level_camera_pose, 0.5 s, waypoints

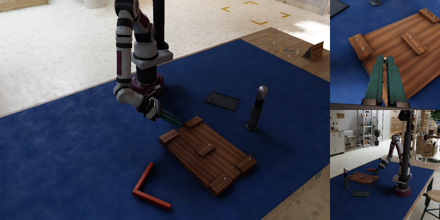R 55 657 694, 80 60 3, 4 1 -100, 6. Camera 741, 0 65 76, 100 -1 0
R514664424580560503504501400006

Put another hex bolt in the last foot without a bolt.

R499672417592540505506501400000
